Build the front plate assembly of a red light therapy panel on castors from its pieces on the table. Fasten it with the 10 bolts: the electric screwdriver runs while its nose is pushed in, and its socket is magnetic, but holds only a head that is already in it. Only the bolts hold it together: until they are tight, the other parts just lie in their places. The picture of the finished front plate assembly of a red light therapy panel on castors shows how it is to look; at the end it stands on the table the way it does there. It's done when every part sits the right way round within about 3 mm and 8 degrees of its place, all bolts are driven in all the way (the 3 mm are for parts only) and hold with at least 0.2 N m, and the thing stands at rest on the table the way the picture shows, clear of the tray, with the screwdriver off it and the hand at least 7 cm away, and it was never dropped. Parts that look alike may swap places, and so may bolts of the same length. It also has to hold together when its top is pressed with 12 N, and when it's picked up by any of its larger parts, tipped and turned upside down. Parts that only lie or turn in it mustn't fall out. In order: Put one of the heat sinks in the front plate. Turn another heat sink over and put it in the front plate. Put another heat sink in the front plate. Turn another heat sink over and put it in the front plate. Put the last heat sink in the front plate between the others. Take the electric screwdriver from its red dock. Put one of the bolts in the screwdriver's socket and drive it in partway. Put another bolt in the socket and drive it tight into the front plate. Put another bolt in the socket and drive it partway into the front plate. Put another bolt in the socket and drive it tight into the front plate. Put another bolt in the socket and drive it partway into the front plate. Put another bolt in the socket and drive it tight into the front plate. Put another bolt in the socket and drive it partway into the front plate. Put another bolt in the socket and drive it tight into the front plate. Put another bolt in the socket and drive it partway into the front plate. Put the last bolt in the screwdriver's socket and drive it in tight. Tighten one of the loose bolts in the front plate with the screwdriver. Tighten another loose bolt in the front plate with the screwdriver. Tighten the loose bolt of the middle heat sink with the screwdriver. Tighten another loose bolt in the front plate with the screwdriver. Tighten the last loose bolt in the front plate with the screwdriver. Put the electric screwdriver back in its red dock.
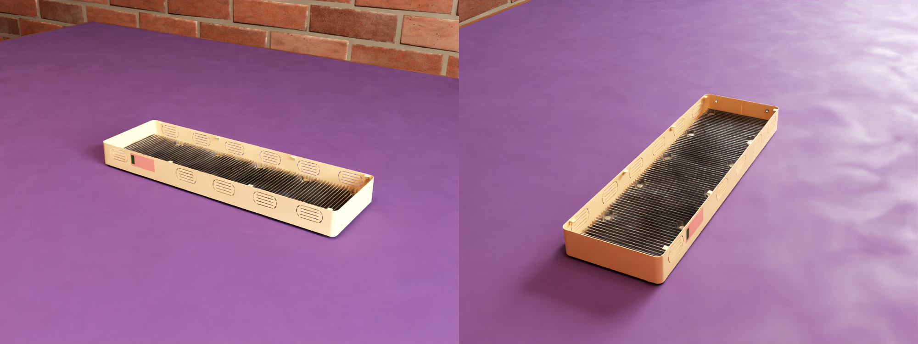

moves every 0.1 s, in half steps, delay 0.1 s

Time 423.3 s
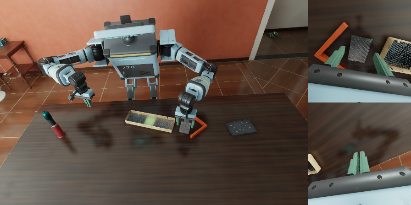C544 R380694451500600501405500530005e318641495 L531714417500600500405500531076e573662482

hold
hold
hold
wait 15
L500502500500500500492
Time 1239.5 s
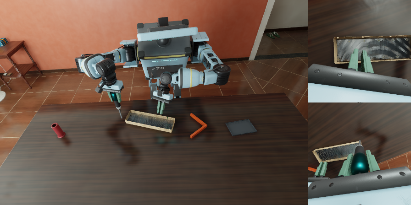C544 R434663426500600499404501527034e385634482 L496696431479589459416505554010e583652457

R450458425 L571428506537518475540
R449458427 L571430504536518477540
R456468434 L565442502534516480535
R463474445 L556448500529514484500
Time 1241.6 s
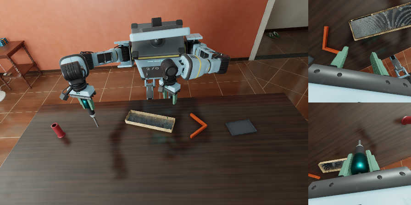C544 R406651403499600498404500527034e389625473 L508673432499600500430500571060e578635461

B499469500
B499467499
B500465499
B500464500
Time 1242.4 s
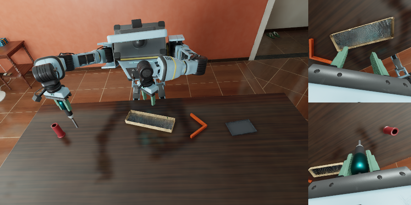C544 R376651403499600498404500527034e359625473 L478673432500600500430500572060e548635461

B500463500
B500464500
B499465500
B499467500
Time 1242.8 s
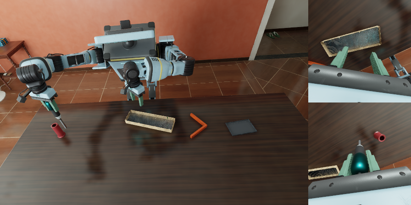C544 R359651403499600498404500527034e342625473 L461673432500600500430500571060e531635461

B500468500
B500471499
B500473499
B500476500
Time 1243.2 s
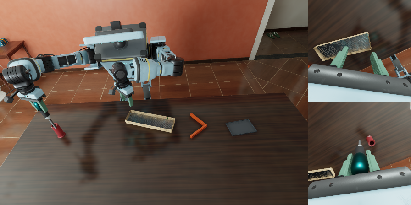C544 R345651403500600498404500527034e328625474 L447673432500600500430500572060e517635461

B500480500
B500483500
B500486500
B500490500
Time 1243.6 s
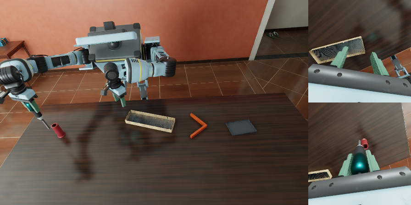C544 R336651403500600498404500527034e318625474 L438673432500600500430500572060e508635461

B500494500
hold
hold
hold
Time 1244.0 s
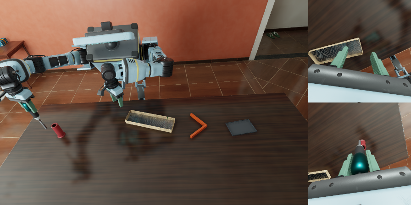C544 R333651403500600498404500527034e315625474 L435673432500600500430500572060e505635461

hold
hold
hold
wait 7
R501496508
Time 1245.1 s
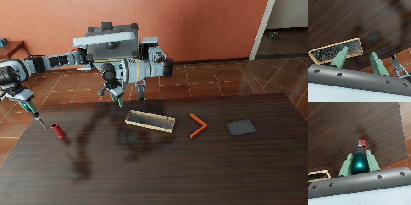C544 R333651403499600498404500527034e315625474 L435673432500600500430500572060e505635461

R503494520
R506490536
R510488551
R511490557
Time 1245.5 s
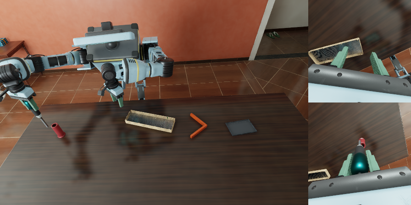C544 R334650408499600498404500527034e312625476 L435673432499600500430500572060e505635461

R510498551
R507504535
R506508516
R504506505
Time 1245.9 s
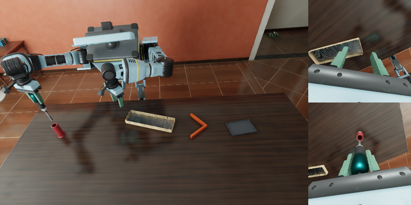C544 R336649418499600498404500527034e304626482 L435673432499600500430500572060e505635461

R500502500
hold
hold
hold
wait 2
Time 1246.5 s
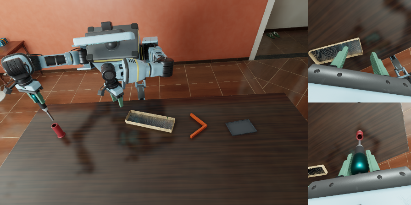C544 R336650419500600498404500527034e304627482 L435673432500600500430500572060e505635461

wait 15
R498502499
R498508496
R496516492
R494520491
R494526491
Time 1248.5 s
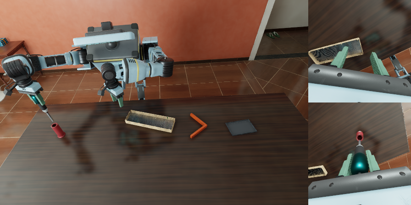C544 R336653418499600498404500527034e304628482 L435673432500600500430500572060e505635461

R496532492
R496534495
R500534497
R500538500
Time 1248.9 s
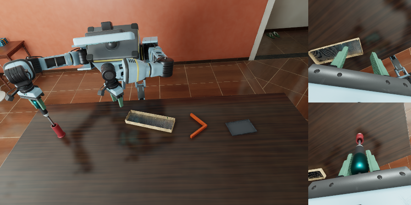C544 R335660416499600498404500527034e302631482 L435673432500600500430500572060e505635461

R500542500
R500546500
R499548502
R499544502e490514507
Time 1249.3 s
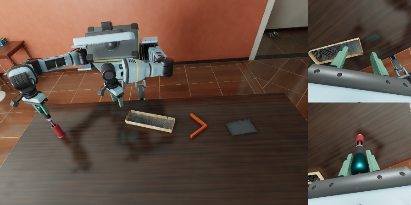C544 R335669416499600498404500527034e300636482 L435673432500600500430500572060e505635461

R500536500
R500526500
R500518500
hold
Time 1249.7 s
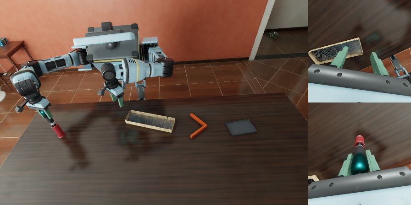C544 R334678416500600498404500527034e299639483 L435673432499600500430500572060e505635461

hold
hold
R500498500
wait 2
R502502501
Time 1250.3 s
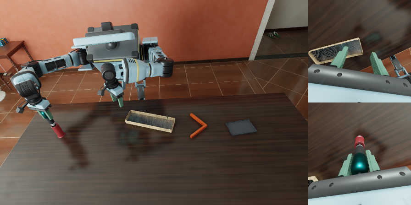C544 R334679416500600498404500527034e298639483 L435673432500600500430500572060e505635461

R502506501
R500506500
R500506500
R500506500
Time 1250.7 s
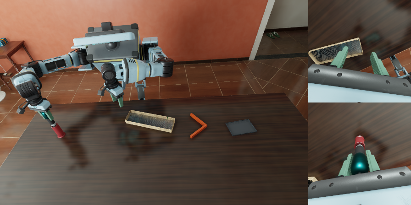C544 R334681416500600498404500527034e298640483 L435673432500600500430500572060e505635461

R500508500
R500508500
R500506503
hold
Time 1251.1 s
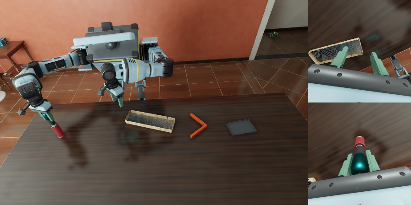C544 R335683416500600498404500527034e298641484 L435673432500600500430500572060e505635461

hold
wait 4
R500500500500498500528
hold
hold
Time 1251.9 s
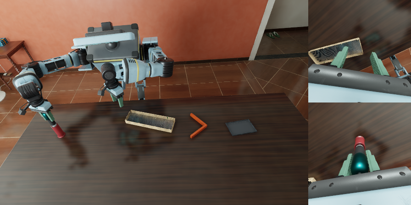C544 R335683416500600498404500526034e298641484 L435673432500600500430500572060e505635461

hold
hold
hold
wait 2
R500496500
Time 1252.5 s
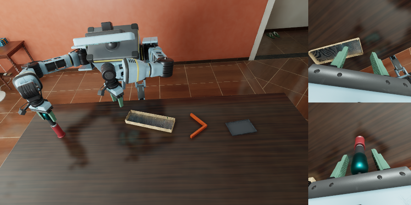C544 R335683416500600498403500526062e298641484 L435673432500600500430500572060e505635461

R500488500
R500474500
R500458500
R500444500
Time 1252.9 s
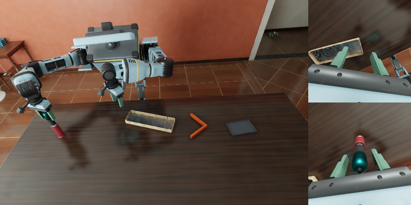C544 R335679416500600498403500526062e298640484 L435673432500600500430500572060e505635461

R499432502
R497428500
R498432499e516464494
R498442499
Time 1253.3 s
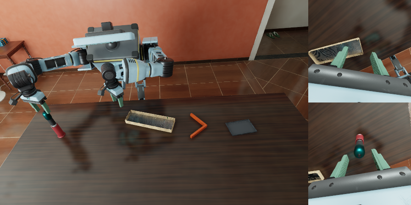C544 R334664416500600498403500526062e300634483 L435673432500600500430500572060e505635461

R500456500
R500474500
hold
hold
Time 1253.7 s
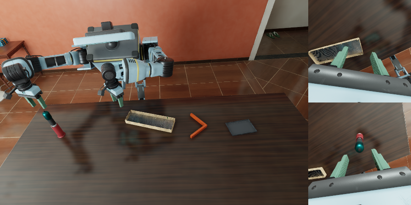C544 R334655416500600498403500526062e303629482 L435673432500600500430500572060e505635461

hold
hold
hold
hold
